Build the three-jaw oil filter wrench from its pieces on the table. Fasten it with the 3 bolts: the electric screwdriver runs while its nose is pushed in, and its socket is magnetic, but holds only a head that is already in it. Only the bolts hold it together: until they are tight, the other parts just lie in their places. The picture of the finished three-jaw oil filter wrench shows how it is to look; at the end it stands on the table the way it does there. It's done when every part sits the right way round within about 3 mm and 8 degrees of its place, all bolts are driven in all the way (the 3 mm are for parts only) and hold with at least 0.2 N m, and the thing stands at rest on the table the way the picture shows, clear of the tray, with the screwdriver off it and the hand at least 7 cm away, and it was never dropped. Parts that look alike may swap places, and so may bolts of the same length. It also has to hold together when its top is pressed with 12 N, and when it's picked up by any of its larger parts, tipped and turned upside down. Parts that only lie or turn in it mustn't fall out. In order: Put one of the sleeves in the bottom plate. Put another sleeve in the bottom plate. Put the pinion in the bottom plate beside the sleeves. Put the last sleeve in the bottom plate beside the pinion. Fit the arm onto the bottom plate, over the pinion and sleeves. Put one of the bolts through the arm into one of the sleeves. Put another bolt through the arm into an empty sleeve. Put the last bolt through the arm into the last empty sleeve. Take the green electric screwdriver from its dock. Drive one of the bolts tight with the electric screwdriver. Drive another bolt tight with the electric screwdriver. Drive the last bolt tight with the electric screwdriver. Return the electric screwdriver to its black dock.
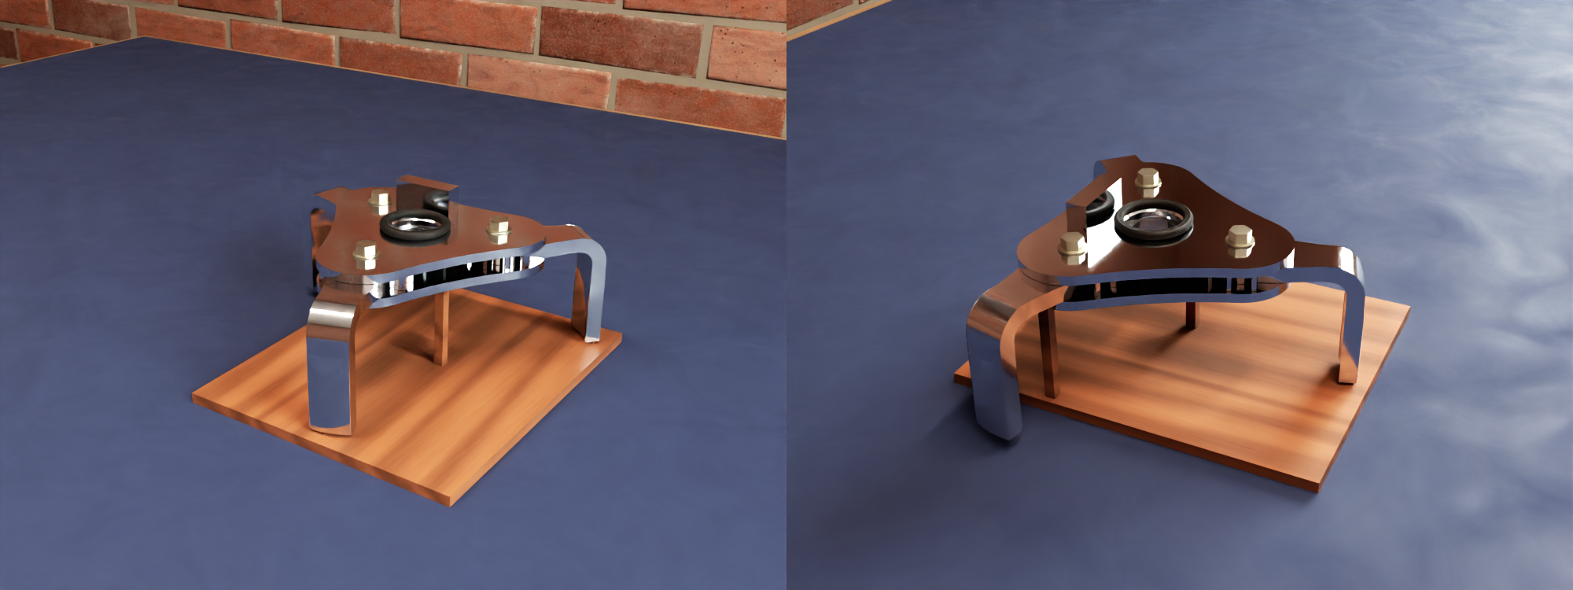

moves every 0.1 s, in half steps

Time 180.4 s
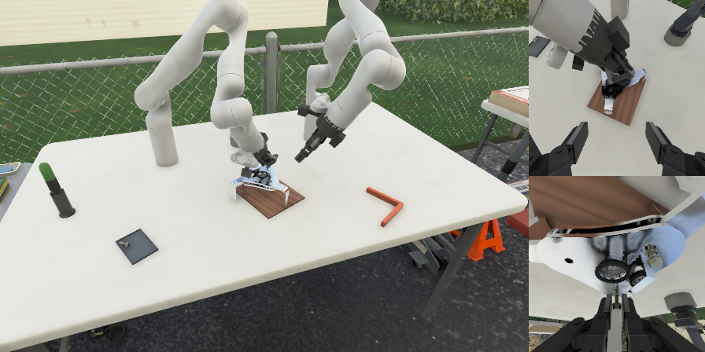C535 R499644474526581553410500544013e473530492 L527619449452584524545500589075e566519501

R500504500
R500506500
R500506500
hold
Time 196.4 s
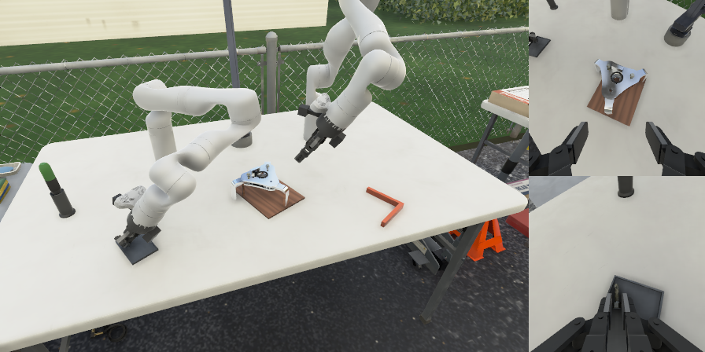C535 R401664404440579515541513590013e484588460 L527619449452584524545500589075e566519501

R498488501
R500482500
R503476501502500499500
R508472503503498497500
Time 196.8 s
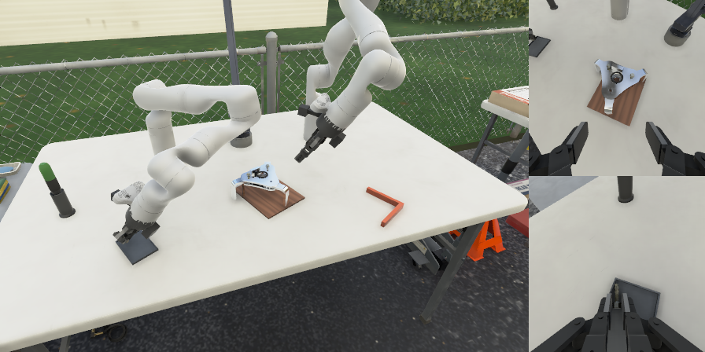C535 R401660405441579516541513590013e484586460 L527619449452584524545500589075e566519501

R519470510504496494500
R535470518509492490500
R557474529513486484500e508452531
R572476540517480478500
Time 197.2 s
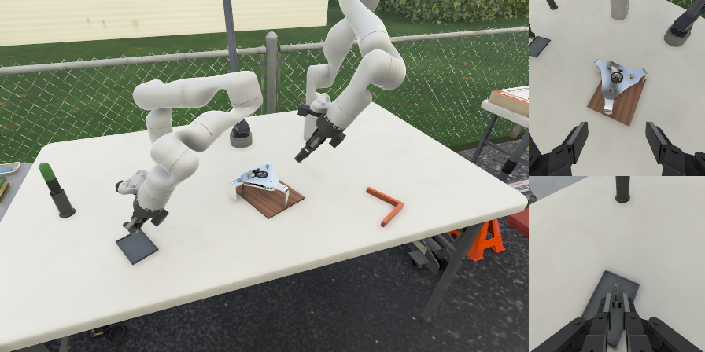C535 R410654409447583517534503594013e485577464 L527619449452584524545500589075e567520501

R588476547520476475500
R595476548521474472500
R597478549520472470500e496432545
R597480549518472469500
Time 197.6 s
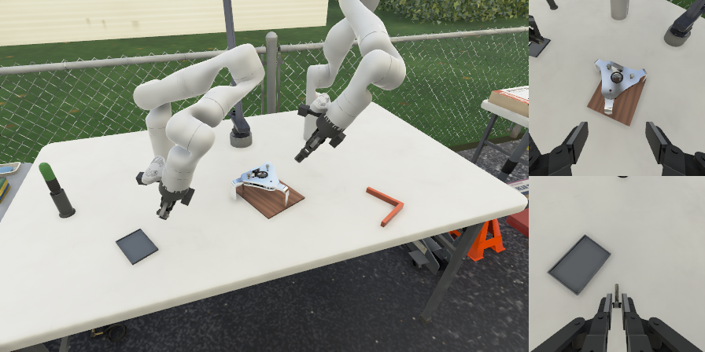C535 R429649419461590520513484598013e485562474 L527619449452584524545500589075e566520501

R599480548517472467500
R598478551515472468500e487436542
R596478552513472469500
R596480550513470467500
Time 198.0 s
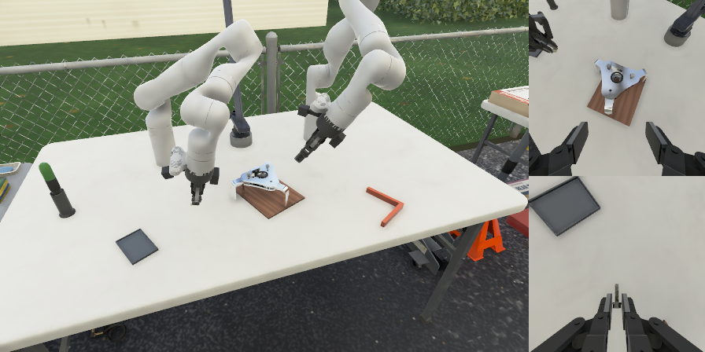C535 R450645430478595523487474596013e483548483 L527619449452584524545500589075e567520501

R595478548511470468500e480446536
R596476550508470467500
R596476550506470467500
R595478548505470465500e477456535
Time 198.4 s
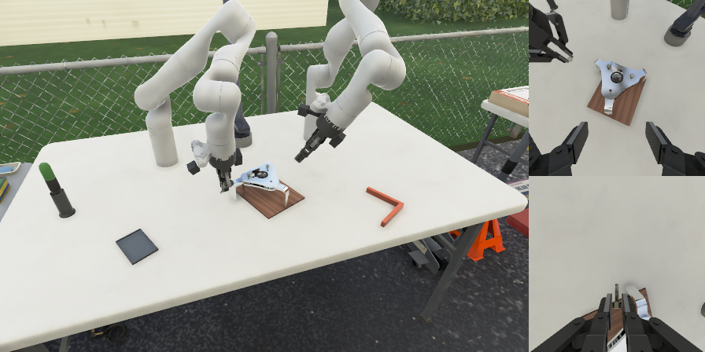C535 R470640440496597525460475588013e479537492 L527619449452584524545500589075e567519501

R596480550504468466500
R596480552501470465500
R593480549499470466500e479466534
R590482548498472468500
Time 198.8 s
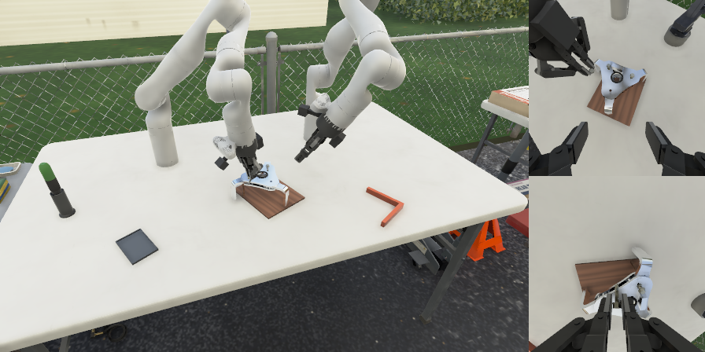C535 R490636450513595527436488576013e474529499 L527619449452584524545500589075e567519501

R581490541498476473500
R565500534497482477500
R544510523497486482500
R525516514498492490500
